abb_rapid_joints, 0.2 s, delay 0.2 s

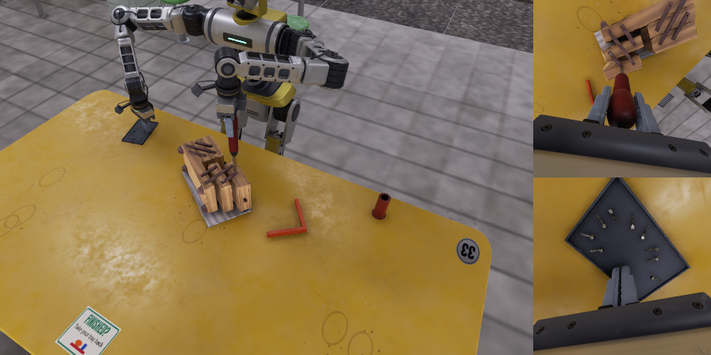R joints 80 77 -117 116 -110 59 64, 317 -346 15, 0 0 -100, -31 -95 0, 2. L joints 108 41 -90 92 -75 101 -17, 462 188 330, 1 -1 -100, -94 -34 -1, 34. Torso joints 407. Base. Camera 1148 668 1008, -60 -32 -73, -47 88 0
T_ROB_R: MoveAbsJ [80.1,76.6,-116.7,116.3,-110.2,59.2,63.9], vmax, fine, tool0;
T_ROB_R: g_MoveTo 1.8;
T_ROB_L: MoveAbsJ [108.3,41.0,-89.7,92.4,-75.3,100.7,-17.2], vmax, fine, tool0;
T_ROB_L: g_MoveTo 34.5;
Set_torso [407.0];
Set_base [0.0,0.0,0.0];

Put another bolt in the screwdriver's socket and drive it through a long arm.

T_ROB_R: MoveAbsJ [81.6,78.4,-115.4,118.2,-108.6,61.1,62.3], vmax, fine, tool0;
T_ROB_R: g_MoveTo 0.3;
T_ROB_L: MoveAbsJ [107.8,41.2,-89.8,92.7,-75.6,100.1,-17.3], vmax, fine, tool0;
T_ROB_L: g_MoveTo 0.3;
Set_base [-0.2,0.0,0.0];
